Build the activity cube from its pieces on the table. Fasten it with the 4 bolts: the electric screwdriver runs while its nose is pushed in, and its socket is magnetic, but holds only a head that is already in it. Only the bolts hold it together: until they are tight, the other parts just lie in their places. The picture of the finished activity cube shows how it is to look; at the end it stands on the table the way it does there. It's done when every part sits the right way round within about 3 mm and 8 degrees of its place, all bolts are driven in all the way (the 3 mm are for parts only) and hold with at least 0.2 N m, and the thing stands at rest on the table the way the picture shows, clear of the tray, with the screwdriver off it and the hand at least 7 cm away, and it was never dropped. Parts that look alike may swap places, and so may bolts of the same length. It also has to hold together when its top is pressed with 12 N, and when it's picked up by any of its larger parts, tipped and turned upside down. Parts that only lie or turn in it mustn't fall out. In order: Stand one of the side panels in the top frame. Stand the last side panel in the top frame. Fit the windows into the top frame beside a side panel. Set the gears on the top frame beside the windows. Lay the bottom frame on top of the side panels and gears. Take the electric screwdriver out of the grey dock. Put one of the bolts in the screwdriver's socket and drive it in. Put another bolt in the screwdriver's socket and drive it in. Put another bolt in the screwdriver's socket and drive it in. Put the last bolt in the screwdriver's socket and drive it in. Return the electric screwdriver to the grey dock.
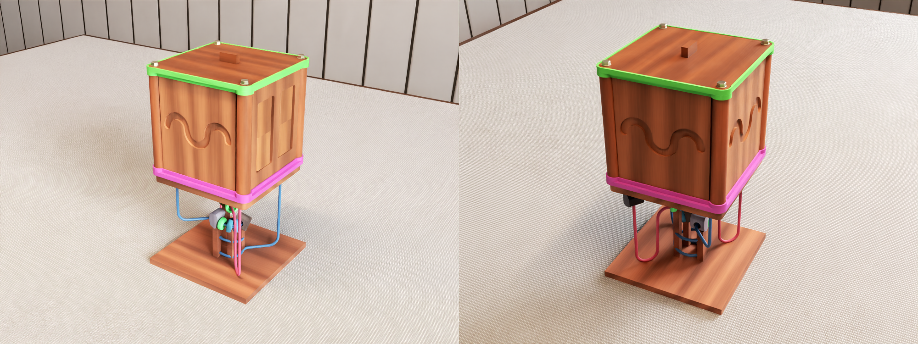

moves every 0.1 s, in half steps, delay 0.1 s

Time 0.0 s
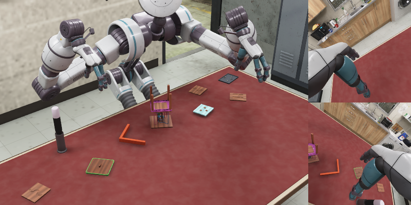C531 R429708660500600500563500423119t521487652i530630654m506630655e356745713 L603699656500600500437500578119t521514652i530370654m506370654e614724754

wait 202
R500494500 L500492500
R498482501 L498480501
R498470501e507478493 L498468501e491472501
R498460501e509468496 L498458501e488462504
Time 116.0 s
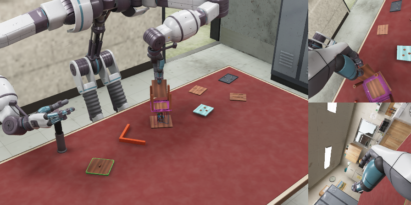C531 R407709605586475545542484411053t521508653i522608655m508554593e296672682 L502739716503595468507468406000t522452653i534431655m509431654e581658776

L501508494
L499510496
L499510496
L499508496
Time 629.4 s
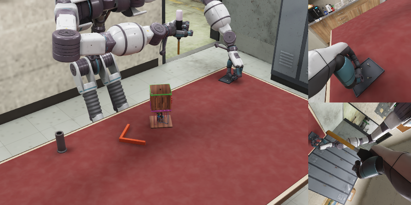C531 R548676737599503516484501599000t547575629i530549583m508548583e408655637 L616787810486598488448503585000t524456633i527428636m508446593e559658903

Rm500508489 L500506500
L500508500
L500500500
hold
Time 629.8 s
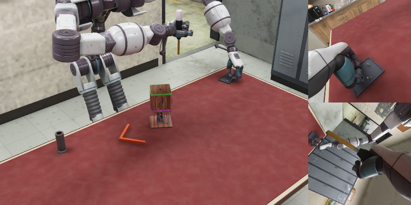C531 R548676737599503516484501599000t547575629i530549583m508548583e408655637 L616788810486598488448503585000t524456633i527429635m508446593e560658903

hold
hold
Rm499508490
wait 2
L498500501
L498502504
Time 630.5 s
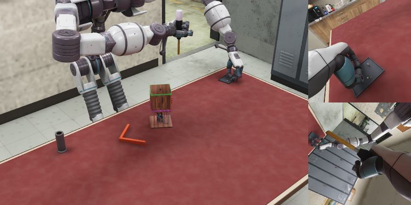C531 R548676737599503516484501599000t547575629i529549583m507548583e408655637 L616788810486598488448503585000t524456633i527428635m508446593e560658903

L496504505
Rm500508490 L495504506
L495504506
L495504506
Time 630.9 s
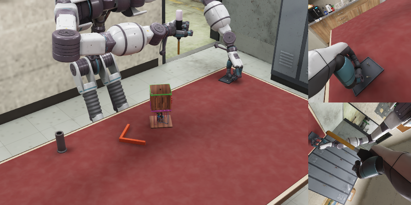C531 R548676737599503516484501599000t547575629i529549583m507548583e408655637 L616788811486598488448503585000t524456633i527428635m508446593e559658903

L496502505
L496502505
Rm501508490 L496502505i499499500
L496502505
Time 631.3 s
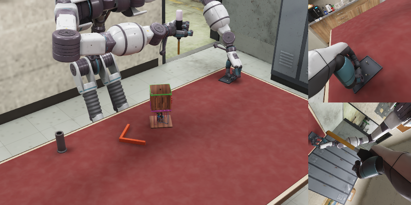C531 R548676737599503516484501599000t547575629i529549583m507548583e408655637 L615789812486598488448503585000t524456633i527428635m508446593e559658904

L496502505
hold
L498502501
L500504500
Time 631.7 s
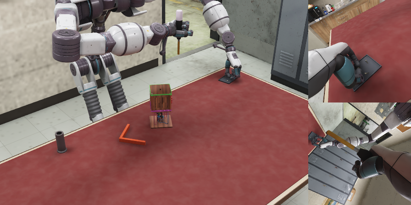C531 R548676737599503516484501599000t547575629i530549583m508548583e408655637 L614789813486598488448503585000t524455633i527427635m508446593e558658905

Lt500497501i500503500
Rm500508490 Lt500496501i501505500
hold
Lt500497500i501505500
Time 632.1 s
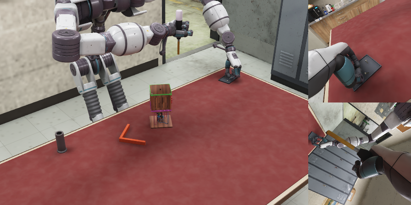C531 R548676737599503516484501599000t547575629i530549583m508548583e408655637 L614789813486598488448503585000t524453633i527429636m508446593e558658905

Lt500501500i500501500
L500502500t500498499i500503499m500500498
Lt501495497i501506496m500501496
Lt501492497i501508496
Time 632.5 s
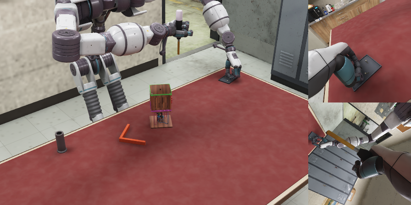C531 R548676737599503516484501599000t547575629i530549583m508548583e408655637 L614789813486598488448503585000t524451633i528433635m508446593e558658905

Rm499508490 Lt501493497m500500496
L500502500m500500496
Lm500500496
Lm500500496
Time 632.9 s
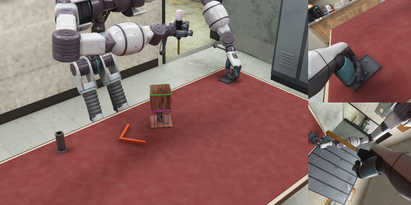C531 R548676737599503516484501599000t547575629i529549583m507548583e408655637 L614789813486598488448503585000t525450633i528434635m509446588e558658905

Lm500500496
Lm500500496e509492491
Rm500508490 L500500500m500500496
L500498500m500499497
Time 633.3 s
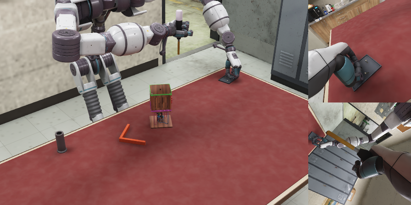C531 R548676737599503516484501599000t547575629i529549583m507548583e408655638 L614789813486598488448503585000t524450633i528434635m509446583e559657904

L498496501t501493496
L500490500i501506497m500498498
L502486499
Rm501508490 L502484503
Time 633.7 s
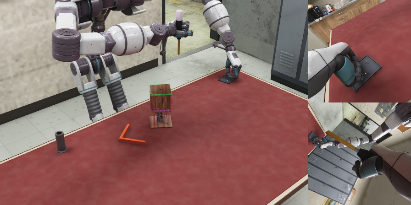C531 R548676737599503516484501599000t547575629i529549583m507548583e408655638 L614788813486598488448503585000t524450633i528434635m509445580e559656904

L508480504
L509480506
L511482505
L510488507
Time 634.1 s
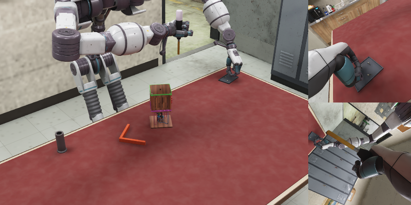C531 R548676737599503516484501599000t547575629i530549583m508548583e408655638 L615784813486598488448503585000t524450633i528434635m509444578e557655906

hold
hold
Rm500508490
Ri501507490
hold
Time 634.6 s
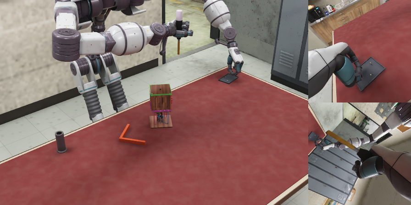C531 R548676737599503516484501599000t547575629i530549583m507548583e408655638 L617782814486598488448503585000t524450633i528434635m509444578e557654906

hold
hold
hold
hold
Rm499508490
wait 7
Rm500508489
hold
hold
hold
hold
Rm501508490
hold
hold
hold
hold
hold
hold
Rm500508490
hold
hold
hold
hold
hold
Rm499508489
hold
hold
hold
hold
hold
hold
Ri500506490m500508490
hold
hold
hold
Ri501506490
Rm501508490
hold
hold
hold
hold
hold
hold
L500498500
L499492498
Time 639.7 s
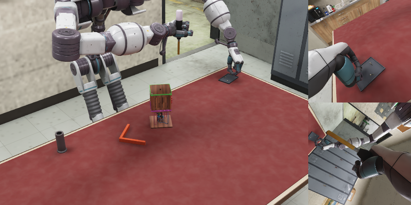C531 R548676737599503516484501599000t547575629i529549583m508548583e408655638 L617782814486598488448503585000t524450633i528434635m509444578e557654906

L498484497
Rm500508490 L490470490501502504500
L485456479501508509500
L474446467504514516500
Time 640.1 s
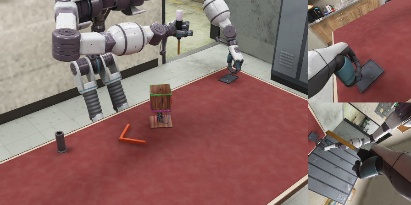C531 R548676737599503516484501599000t547575629i529549583m508548583e408655638 L615778813484598489449501586000t524450633i528434635m509444578e556653907

L466440456506518525500
L459438446508520529500
L455442441508522531500
L452448441508522531500i501505497
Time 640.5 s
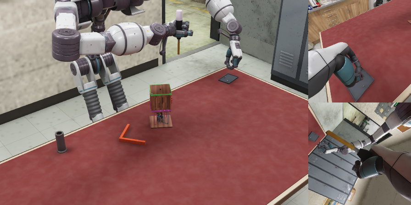C531 R548676737599503516484501599000t547575629i529549583m508548583e408655638 L607765804467594497461489592000t524450633i528434635m509444578e557651906

L451450439507522530500
Rm499508489 L450456437507522530500
L452460436509522530500
L449464436509522530500
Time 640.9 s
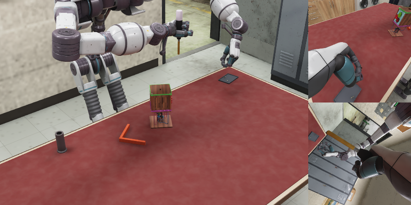C531 R548676737599503516484501599000t547575629i529549583m507548583e408655638 L596755792449586509479478595000t524450633i528434635m509444578e563654899

L447466433507522530500
Ri501506490 L445468434507522530500
Rm500508490 L444472436508522531500
L443474435508522531500e541526426
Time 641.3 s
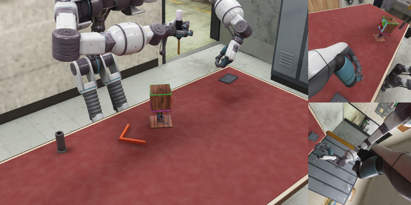C531 R548676737599503516484501599000t547575629i529549583m507548583e408655638 L584748780435573523500470595000t524450633i528434635m509444578e572660887

L442478436508520529500
L442480436508520529500
L440490437508522529500
L442490436507522530500e533534412
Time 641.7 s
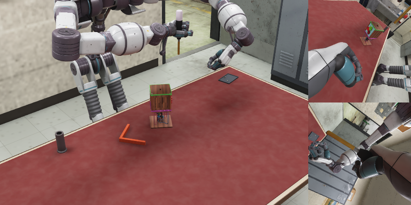C531 R548676737599503516484501599000t547575629i529549583m507548583e408654638 L571742767426556538521466592000t524450633i528434635m509444578e579666872

Rm501508490 L442492436507522530500
L441496439508520529500
L438496438508520529500
L438500441508522529500e513540405
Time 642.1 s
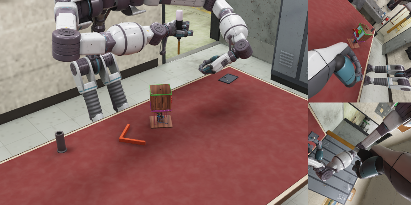C531 R548675737599503516484501599000t547575629i530549583m508548583e408655638 L558740755423538552542468585000t524450633i528434635m509444578e585674853

L435502441508522529500
L436506442508520529500
L436510445508520529500e497548404
Rm500508490 L437512450508520529500
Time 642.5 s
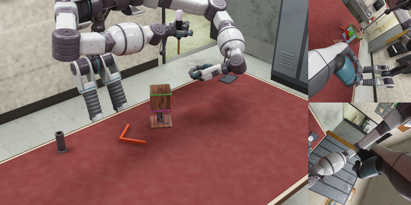C531 R548676737599503516484501599000t547575629i530549583m508548583e408655638 L543740742428516567563475574000t524450633i528434635m509444578e586686828

L436514452507522527500
L442516463505518524500e482544424
L451512473504512519500
L464508491503506510500
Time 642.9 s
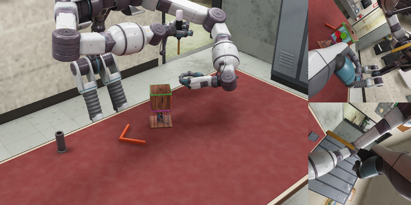C531 R548676737599503516484501599000t547575629i530549583m508548583e408655638 L533742735435503576575483564000t524450633i528434635m509444578e583694814

L474504501502504503500
L488498504
Rm499508490
L500500500500498500500
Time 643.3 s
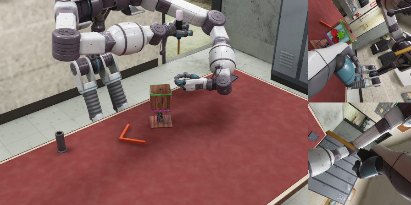C531 R548676737599503516484501599000t547575629i530549583m508548583e408654638 L528743735437499578577484562000t524450633i528434635m509444578e582696810

hold
hold
hold
Ri501506489m500508490
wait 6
Rm501508490
hold
Li501505498
hold
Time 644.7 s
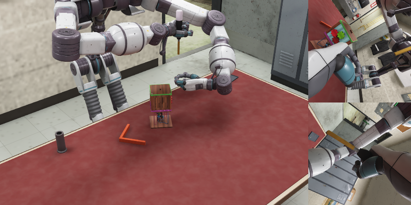C531 R548676737599503516484501599000t547575629i530549583m508548583e408655638 L528743735436499577576484563000t524450633i528434635m509444578e582696811

Lt501492495
hold
Ri501506490m500508490
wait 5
Rm499508490
hold
hold
hold
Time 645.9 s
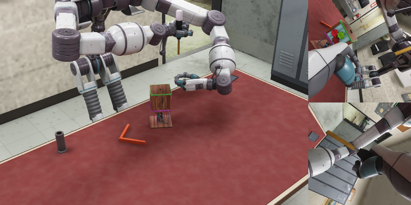C531 R548676737599503516484501599000t547575629i530549583m508548583e408655638 L528743735436499577576484563000t525450633i528435635m509444578e582696811

hold
hold
hold
Rm500508490
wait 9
Rm501508490 Lt502492495
hold
hold
hold
hold
Ri500506490m500508490
hold
hold
hold
hold
Rm500508490
hold
hold
hold
R500498497500502503500 L500492500500498500500
R499498496500504503500 L500482500500496503500
R500498493498510501500 L501466502499490506500i501504498
R499500491500514500500i501506490 L501456504500484507500
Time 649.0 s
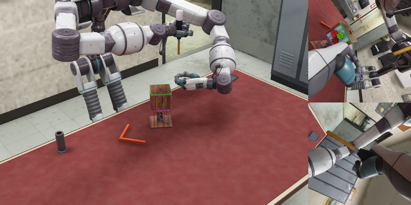C531 R548675736599503515485501599000t547575629i529549583m508548583e407655638 L528741734435499576576485564000t525450633i528435635m509444578e582696812

R497500492501516502500 L501450504501482509500
R498500494500516503500 L501452504503482510500e500502552
R500498493498516501500m499508490 L500450503503480510500e494514556
R499498496500514500500 L502450503501480509500e493516559
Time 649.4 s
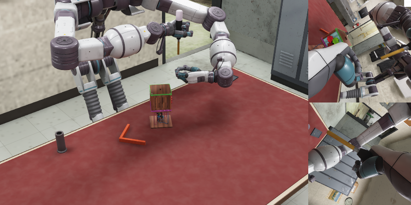C531 R548676734600503504496501600000t547575629i529549583m508548583e405665638 L528731735427495568569489572000t525450633i528434635m509444578e583695821

R499498496501516502500 L502446503501484509500e493512552
R499500496501516502500 L500448503502488506500e493510542
R499498496500512500500m500508490 L500456500501492504500
R499500496 L500474500e495508514
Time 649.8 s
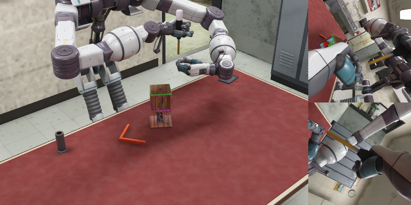C531 R549675732600503494506501600000t547575629i529549583m507548583e404676639 L528719735420491560560492579000t525450633i528435635m509444578e582697832

R498500497500504503500 L500488500
R499500498500502503500
hold
hold
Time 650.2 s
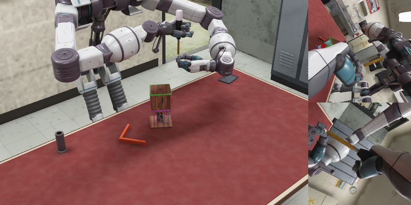C531 R548676731599503490510502600000t547575629i529549583m507548583e404679640 L528716735419490558559492580000t525450633i528435635m509444578e582698834

R500498500501500502500
hold
Rm501508490 Li500504498
hold
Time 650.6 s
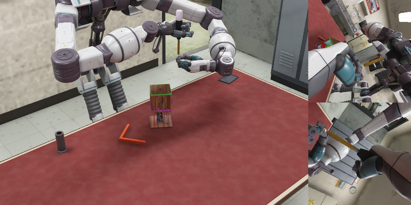C531 R548676731599503490510501600000t547575629i529549583m507548583e404679640 L528716735419489558559492580000t525450633i528435635m509444578e582698834

hold
hold
hold
hold
hold
Rm500508490
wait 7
Rm499508490
hold
hold
hold
hold
Rm500508490
hold
hold
hold
R498500501
R501502502
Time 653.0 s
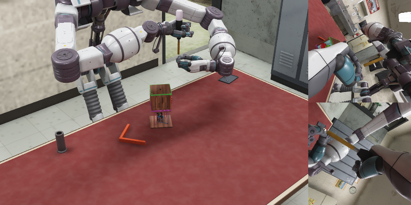C531 R548676731599503490510501600000t547575629i529549583m507548583e404679640 L528716735419489558559492580000t525450633i528434635m509444578e582698834

R502504503
R504504505m501508490
R502504503
R501504502
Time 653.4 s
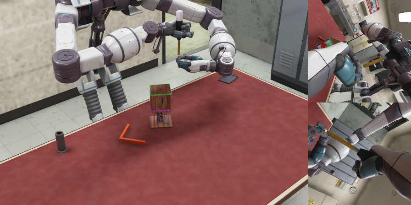C531 R549677732599503490510501600000t547575629i529549583m507548583e405680640 L528716735419489558559492580000t525450633i528434635m509444578e582698834

Ri501506490
R498502501
R500504500
R500506500m500508490
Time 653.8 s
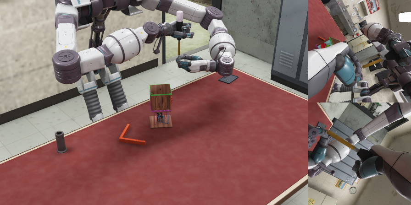C531 R549677732599503490510501600000t547575629i530549583m508548583e405681641 L528716735419489558559492580000t525450633i528434635m509444578e582698834

R501506502
hold
R500498500 L500498500
hold
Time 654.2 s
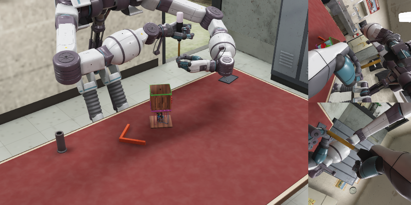C531 R549679732599503490510501600000t547575629i530549583m508548583e405682641 L528716735419489558559492580000t525450633i528434635m509444578e582698834

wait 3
Rm499508490
hold
Lt501493496i500502500
Lt501495497i500501500
Lt501496497
